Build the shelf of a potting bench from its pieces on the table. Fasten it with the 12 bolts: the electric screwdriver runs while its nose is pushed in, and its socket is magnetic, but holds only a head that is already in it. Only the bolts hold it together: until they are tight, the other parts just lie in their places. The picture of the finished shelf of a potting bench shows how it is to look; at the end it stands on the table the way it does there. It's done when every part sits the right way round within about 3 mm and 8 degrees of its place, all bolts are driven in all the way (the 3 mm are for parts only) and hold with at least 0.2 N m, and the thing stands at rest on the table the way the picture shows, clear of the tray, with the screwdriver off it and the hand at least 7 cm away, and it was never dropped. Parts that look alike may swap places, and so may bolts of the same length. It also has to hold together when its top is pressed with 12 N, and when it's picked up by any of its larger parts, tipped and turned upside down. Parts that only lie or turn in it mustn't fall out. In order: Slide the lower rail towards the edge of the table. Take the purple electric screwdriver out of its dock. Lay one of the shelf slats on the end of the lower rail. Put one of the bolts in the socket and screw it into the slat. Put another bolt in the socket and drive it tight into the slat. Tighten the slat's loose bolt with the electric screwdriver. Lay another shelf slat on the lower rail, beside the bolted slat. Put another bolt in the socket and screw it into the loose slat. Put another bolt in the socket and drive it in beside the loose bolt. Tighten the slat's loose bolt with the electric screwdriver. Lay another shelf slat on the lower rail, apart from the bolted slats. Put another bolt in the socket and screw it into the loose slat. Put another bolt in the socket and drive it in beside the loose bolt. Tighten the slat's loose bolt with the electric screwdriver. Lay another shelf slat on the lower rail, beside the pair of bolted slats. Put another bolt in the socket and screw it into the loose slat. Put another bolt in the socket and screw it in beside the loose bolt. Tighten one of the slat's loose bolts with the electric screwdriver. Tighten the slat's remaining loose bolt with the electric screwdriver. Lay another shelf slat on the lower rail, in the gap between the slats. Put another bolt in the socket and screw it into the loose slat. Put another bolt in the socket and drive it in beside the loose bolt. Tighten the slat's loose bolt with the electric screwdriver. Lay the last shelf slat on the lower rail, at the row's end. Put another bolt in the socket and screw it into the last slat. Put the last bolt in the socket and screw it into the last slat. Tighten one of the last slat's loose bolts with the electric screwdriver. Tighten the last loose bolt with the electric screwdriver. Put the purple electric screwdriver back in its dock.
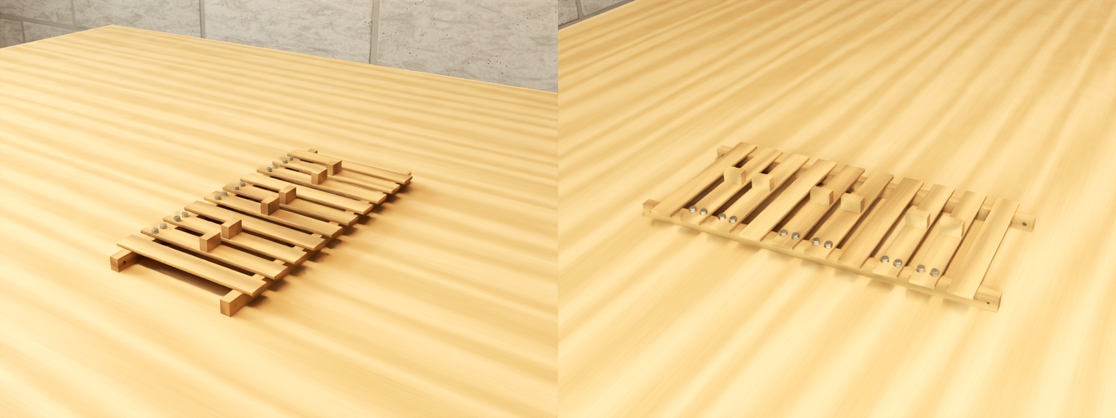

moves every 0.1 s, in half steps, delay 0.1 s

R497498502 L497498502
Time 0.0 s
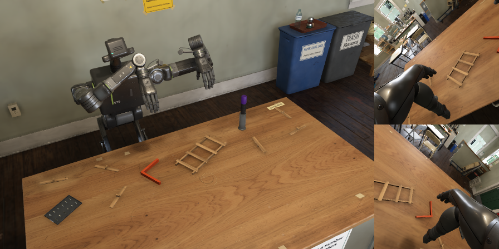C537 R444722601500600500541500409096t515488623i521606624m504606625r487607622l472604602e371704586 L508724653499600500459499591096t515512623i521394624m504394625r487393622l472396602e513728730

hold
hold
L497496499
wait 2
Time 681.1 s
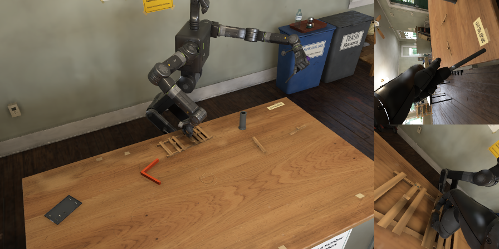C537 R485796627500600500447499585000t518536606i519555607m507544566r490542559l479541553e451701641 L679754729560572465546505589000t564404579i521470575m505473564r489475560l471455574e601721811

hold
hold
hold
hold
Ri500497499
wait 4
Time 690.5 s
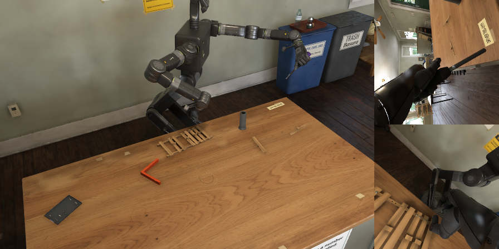C537 R493787652499600500448499586010t518529606i518565608m506544574r490540565l479539559e446698644 L679747728560572465546505589000t564404579i521470575m505473564r489475560l471455574e601716810

hold
hold
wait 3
B499498500
B496494499
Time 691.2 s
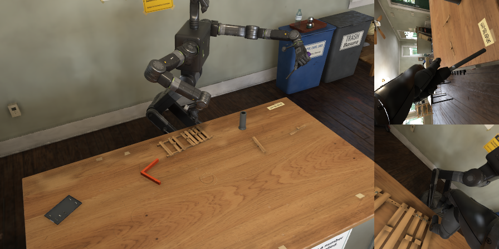C537 R493787652499600500448499585010t518529606i518565608m506544574r490541566l479539559e446698644 L679747728560572465546505589000t564404579i521470575m505473564r489475560l471455574e601716810

B493489497
B490485496
B487480495
R497500499 B484475495
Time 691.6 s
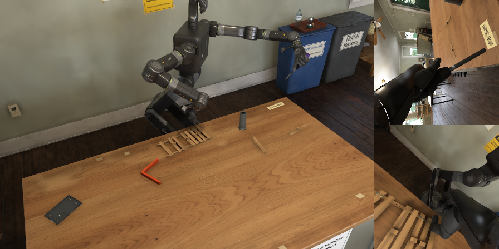C537 R489787649499600500449499586010t518529606i518565608m506544574r490541566l479539559e441698641 L675747724560572464547506588000t564404579i521470575m505473564r489475560l471455574e598716807

B481470493
B479467492
B476463491
B474459491
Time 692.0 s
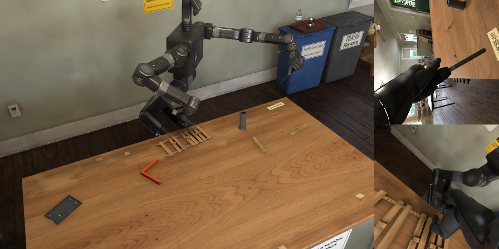C537 R476787640499600500450499587010t518529606i518565608m506544574r490541566l479539559e428698633 L664747712559572463548505587000t564404579i521470575m505473564r489475560l471455574e588716796

B471455490
B469452489
B467449488
B465446487
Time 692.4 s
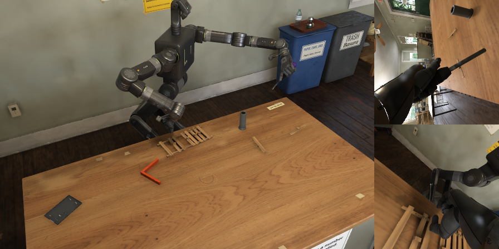C537 R455787627499600500453499588010t518529606i518565608m506544574r490541566l479539559e408698621 L645747693558572461551505586000t564404579i521470575m505473564r489475560l471455574e572716779

B463443486
B461441486
B461439486
B460438486
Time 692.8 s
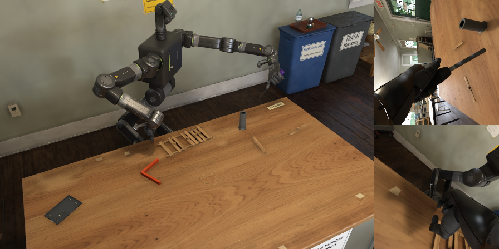C537 R428787610499600500456499590010t518529606i518565608m506544574r490541566l479539559e381698607 L620747669557572459554505584000t564404579i521470575m505473564r489475560l471455574e551716758

B459437485
B458436485
B458435485
B458436485
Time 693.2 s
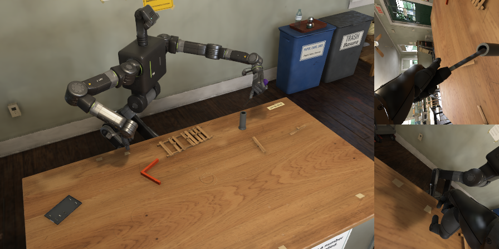C537 R397787594499600500460499592010t518529606i518565608m506544574r490541566l479539559e350698592 L592747644555572457558505582000t564404579i521470575m505473564r489475560l471455574e526716736

B457435484
B458436485
B459437485
B460438486
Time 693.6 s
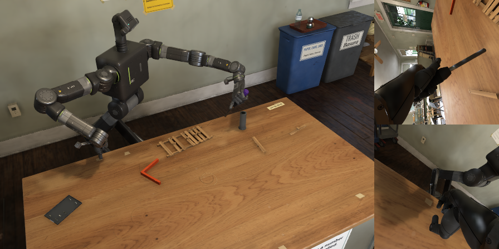C537 R364787578499600500464499593010t518529606i518565608m506544574r490541566l479539559e317698578 L561747619553572454561505579000t564404579i521470575m505473564r489475560l471455574e500716714

B461439486
B462441486
B463444486
B464446487
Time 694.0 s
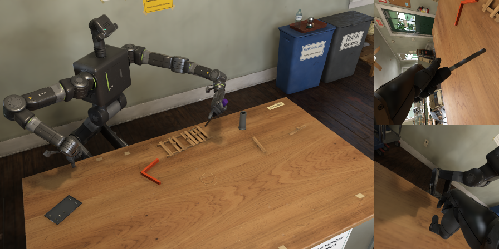C537 R333787564500600500468499595010t518529606i518565608m506544574r490541566l479539559e286698567 L532747597551572452564505576000t564404579i521470575m505473564r489475560l471455574e474716694

B466448488
B469451489
B472455490
B473459491
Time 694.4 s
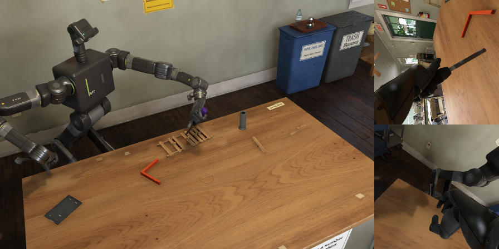C537 R306787553500600500472499596010t518529606i518565608m506544574r490541566l479539559e259698558 L505746580549571450567505574000t564404579i521470575m505473564r489475560l471455574e452716679

B475462491
B479467492
B481471493
B484475494
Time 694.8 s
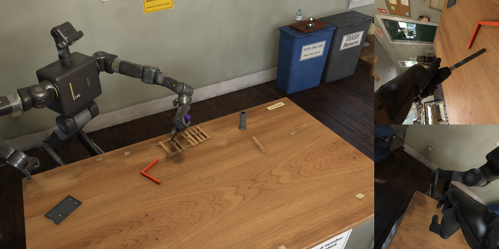C537 R286787546500600500474500597010t518529606i518565608m506544574r490541566l479539559e239698552 L485746567548571449569505572000t564404579i521470575m505473564r489475560l471455574e435716668

B487479495
B490484496
B493489498
B496494499
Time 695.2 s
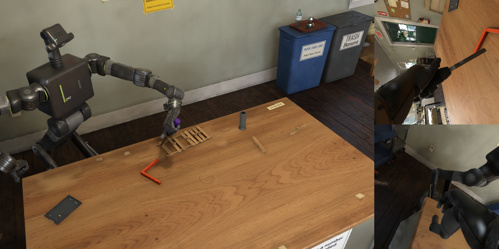C537 R274787542500600500476499597010t518529606i518565608m506544574r490541566l479539559e227698549 L474747560547571448570505571000t564404579i521470575m505473564r489475560l471455574e425716662

hold
hold
hold
hold
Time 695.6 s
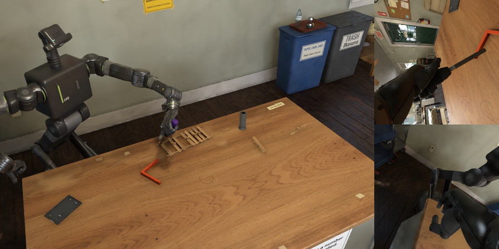C537 R273787542499600500476500597010t518529606i518565608m506544574r490541566l479539559e225698548 L473747560547571448570505571000t564404579i521470575m505473564r489475560l471455574e423716661

hold
hold
hold
hold
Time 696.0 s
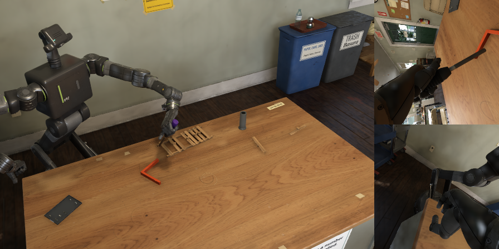C537 R272787541499600501476499597010t518529606i518565608m506544574r490541566l479539559e225698548 L473747559547572448570505571000t564404579i521470575m505473564r489475560l471455574e423716661

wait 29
L497496502
R503496501498504504500 L484496500498500501500
R506494499493510508500 L466494497495502503500
R514492496487516514500t500502499i500498499m500500499r500500499l500500499 L439490491491502505500
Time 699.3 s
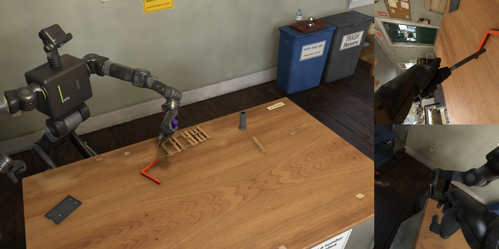C537 R273787541499600500477500597010t518529606i518565608m506544574r490541566l479539559e225698548 L472747559547571448570506571000t564404579i521470575m505473564r489475560l471455574e424717661

R519490493485520518500t500503499i500497499m500500497r500500497l501501498 L420486489487504505500
R523490491483524522500l501500497 L404484486483504507500
R523490489482526524500m500500497r500500497l501500497 L401484486483504507500
R526490489482528524500t500501500i500499500m500500497r500500497l500500498 L399484482483504507500
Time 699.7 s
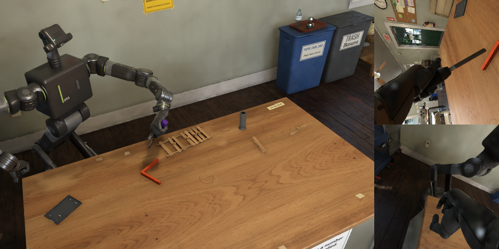C537 R275786539487599492489507599006t518532605i518563607m506544571r490541564l479539557e228699546 L457745556544568442571513569000t564404579i521470575m505473564r489475560l471455574e426721670

R528488488482528524500t500501500i500499500m500500497r500500497l500501498 L399486482483506507500
R526490489481526523500t500501500i500498500m500500497 L398490480483506507500
R523490489481526523500t500501500r500501498l500501499 L397488481483504507500
R522492490480528521500t500502500i500498500 L398490483484504509500
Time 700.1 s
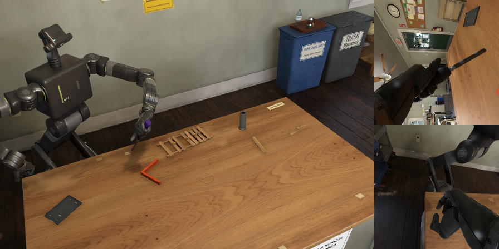C537 R280784536468593484505519598004t518533605i518561607m506544568r490540561l479540555e232702541 L437742551539563433572524565000t564404579i521470575m505473564r489475560l471455574e427724674

R521492488479528519500l500500499 L407490487484504509500
R522494490479528519500t500502500i500498500 L428492491488504507500
R523496489479528519500t500499501i500501501m500501505r500500504l500499503 L449494495490504503500
R523496489478530518500l500500504 L473494497
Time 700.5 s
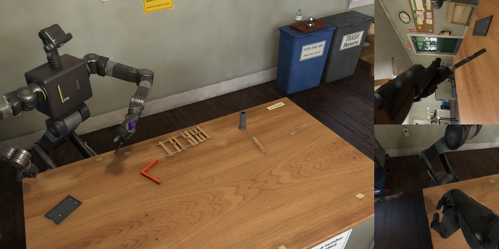C537 R283782534452585479520533592001t518535605i518559607m506544567r490541560l478540554e237705537 L419741548534558426572534560000t564404579i521470575m505473564r489475560l471455574e427725675

R522496487477530516500r500500504
R522496490476530514500m500500502r500500502l500500502
R522496490476530514500m500500502r500500502
R522496487476530514500
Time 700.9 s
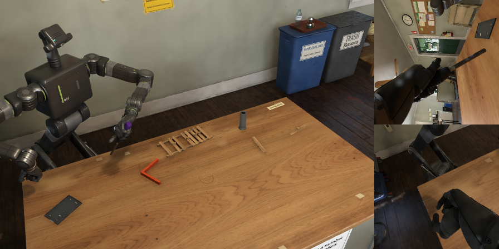C537 R287782531438576478533550580004t518534606i518561608m506544572r490541564l478540558e242707533 L416741547534556424573536558000t564404579i521470575m505473564r489475560l471455574e426726674

R524498486478530513500m500500502r500499501l501500501
R524500486477530511500r500499501
R523500484476530510500
R523498484476530510500l500499501
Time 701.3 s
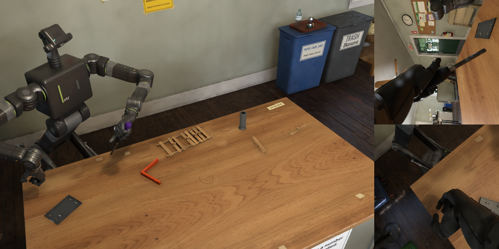C537 R291781528427566481543565563004t518533606i518561608m506544574r490540566l479540559e246710530 L416741547533556424573536558000t564404579i521470575m505473564r489475560l471455574e426726674

R523496484475530508500
R521498485476530507500
R519498484475530505500
R519500484475530505500
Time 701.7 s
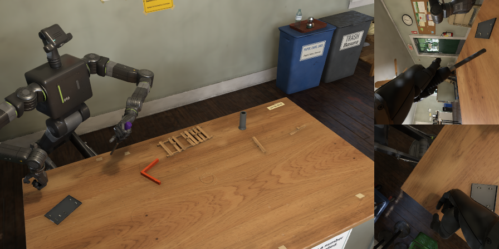C537 R296781525420559487550576542004t518533606i518561608m506544574r490540566l479539560e251712528 L416741547533556424573536558000t564404579i521470575m505473564r489475560l471455574e426726674

R520500486474530503500
R521502485474530503500
R521500485474532503500
R521502485475532501500
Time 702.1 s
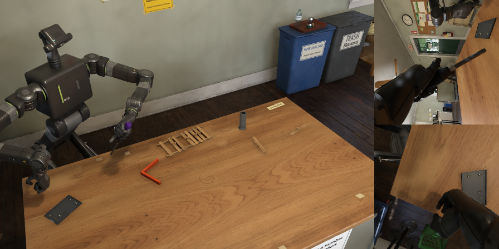C537 R299781521417555495553583517004t518533606i518561608m506544574r490540566l479539560e254714527 L416741547533556424573536558000t564404579i521470575m505473564r489475560l471455574e426726674

R521502485475530501500
R519502484474530499500
R518502483476530498500e511498496
R517502485475530496500
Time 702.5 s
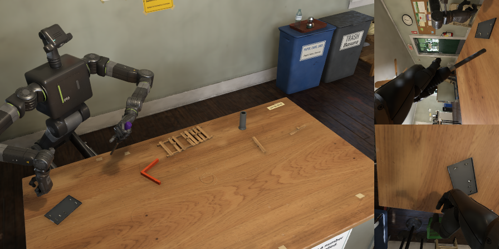C537 R304782518416554504553584491004t518533606i518561608m506544574r490540566l479539560e258716526 L416741547533556424573536558000t564404579i521470575m505473564r489475560l471455574e426726674

R517502485474532494500
R518506487474532494500
R518506487475532493500
R519504489475530493500
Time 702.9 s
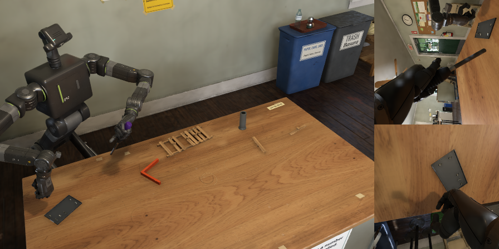C537 R307783515419558512551579465004t518533606i518561608m506544574r490540566l479539560e259716525 L416741547533556424573536558000t564404579i521470575m505473564r489475560l471455574e426726674

R519502489474530492500
R518502487476530491500
R517504485477530488500
R517506485477530488500
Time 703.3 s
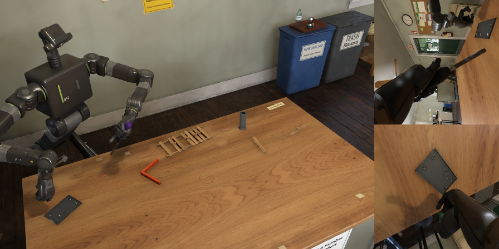C537 R311785513426564518545568443004t518533606i518561608m506544574r490540566l479539560e261717525 L416741547533556424573536558000t564404579i521470575m505473564r489475560l471455574e426726674

R516506488477530488500
R516506488477530488500
R515506489476530486500
R515508489477530484500
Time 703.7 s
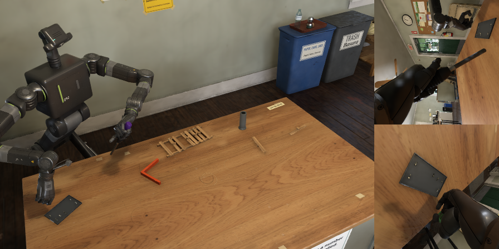C537 R315787510436573522536555425004t518533606i518561608m506544574r490540566l479539560e262717525 L416741547533556424573536558000t564404579i521470575m505473564r489475560l471455574e426726674

R516508491477530484500
R515510489478528483500
R516512488478528483500
R514512488480528482500
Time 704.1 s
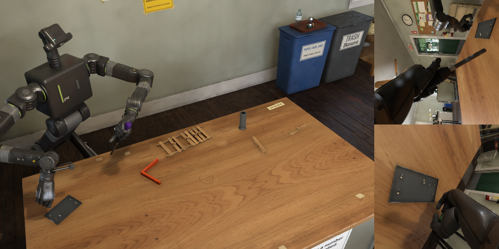C537 R319790508449583522525538411004t518533606i518561608m506544574r490540566l479539560e262718525 L416741547533556424573536558000t564404579i521470575m505473564r489475560l471455574e426726674

R514512488480530482500
R515512489481530479500
R515512489481528479500e502500499
R515512489481526479500
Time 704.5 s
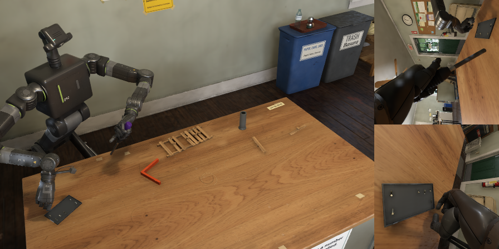C537 R322793505465592519510524403004t518533606i518561608m506544574r490540566l479539560e262720525 L416741547533556424573536558000t564404579i521470575m505473564r489475560l471455574e426726674

R515512489480528477500
R514512492481528476500
R513512490481528476500
R515512489482526478500
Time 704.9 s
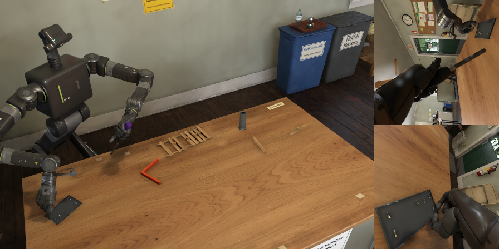C537 R326797502482598512494511401004t518533606i518561608m506544574r490540566l479539560e262720525 L416741547533556424573536558000t564404579i521470575m505473564r489475560l471455574e426726674

R515514489482524478500
R512510493487520482500
R508508498490514487500
R504502500
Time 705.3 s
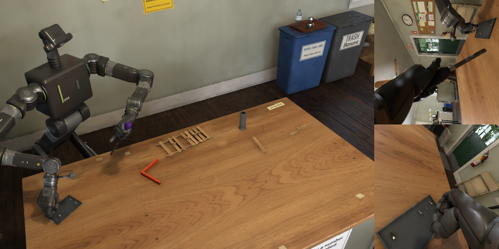C537 R329800499497600503478502402004t518533606i518561608m506544574r490540566l479539560e262722525 L416741547533556424573536558000t564404579i521470575m505473564r489475560l471455574e426726674

hold
hold
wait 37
R504498500
R511498498
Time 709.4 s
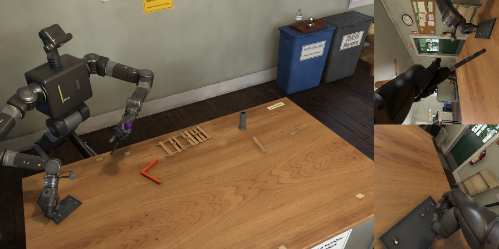C537 R330801499500600501476501403004t518533606i518561608m506544574r490540566l479539560e263723525 L416741547533556424573536558000t564404579i521470575m505473564r489475560l471455574e426726674

R518498494499498498500
R518498494
R513498495500498500500
hold
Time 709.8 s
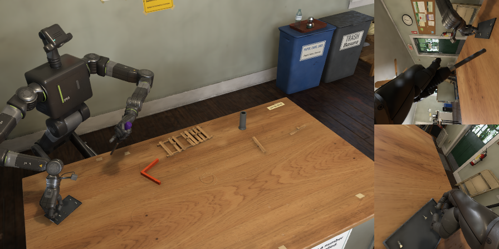C537 R333801497501600500476501403004t518533606i518561608m506544574r490540566l479539560e265724525 L416741547533556424573536558000t564404579i521470575m505473564r489475560l471455574e426726674

hold
R499496503
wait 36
R502498503
R509504508
R517510513
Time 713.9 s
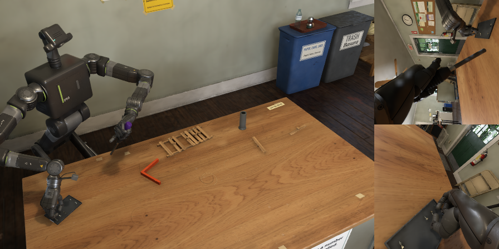C537 R334801497500600501477501403004t518533606i518561608m506544574r490540566l479539560e266724525 L416741547533556424573536558000t564404579i521470575m505473564r489475560l471455574e426726674

R522512517498498501500
R520512518
R514512515
R506512510
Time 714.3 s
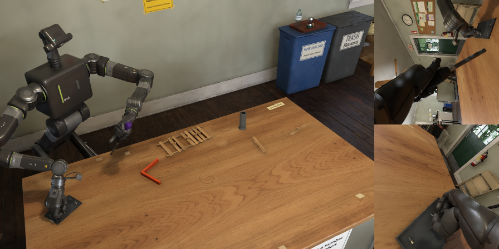C537 R338803500500600500478500403004t518533606i518561608m506544574r490540566l479539560e269727524 L416741547533556424573536558000t564404579i521470575m505473564r489475560l471455574e426726674

R502512503
R501510502
R500506500
R499500503
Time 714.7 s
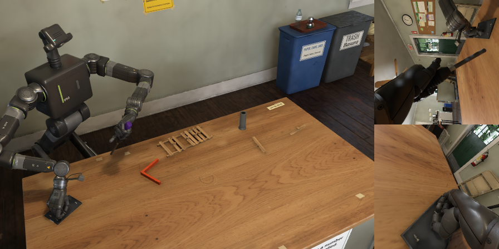C537 R339806500500600500478500403004t518533606i518561608m506544574r490540566l479539560e271729524 L416741547533556424573536558000t564404579i521470575m505473564r489475560l471455574e426726674

hold
Ri500500501
R499494503t500504500i500496501
hold
R499500503t500504500i500495500
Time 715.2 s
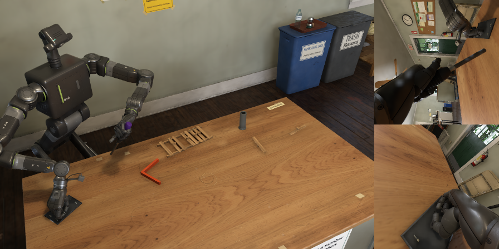C537 R339806500500600500478500403001t518535606i518559608m506544574r490540566l479539560e271729524 L416741547533556424573536558000t564404579i521470575m505473564r489475560l471455574e426726674

Ri501495499
Ri501495500
Rt500502500i501496500
Rt500503500
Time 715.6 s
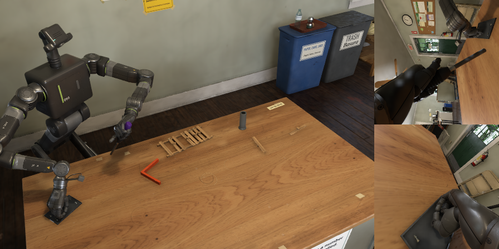C537 R338806500500600500477500403000t518538606i519553607m506544574r490540566l479539560e271729524 L416741547533556424573536558000t564404579i521470575m505473564r489475560l471455574e426726674

Rt500504500i499500500
Rt500503498i500496498m500500499r500500499l500500499
Rt501509494i502490494m500500497r500500497l501500497
R499494503
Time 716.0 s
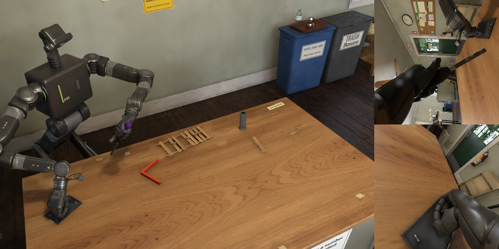C537 R339806500500600500478500403000t517540606i519552608m506544574r490540566l479539559e271729524 L416741547533556424573536558000t564404579i521470575m505473564r489475560l471455574e426726674

R499486503t501507496i502491495m500500497r500500497e498488497
R499478503m500500497r500500497l500500498
R498472501t501508495m500500497
R499470503t501509495i502491494m500500497r500501498l500501498
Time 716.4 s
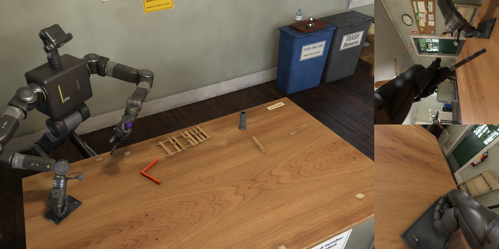C537 R339804500500600500478500403000t518539606i519552608m507544570r490540562l479539556e271727524 L416741547533556424573536558000t564404579i521470575m505473564r489475560l471455574e426726674

R501472502t501510494m500500497r500501498
R501480502i502490493l500501498
Rt501511494i502489493r500501498
Rt501511493i502489492m500500499l500501499
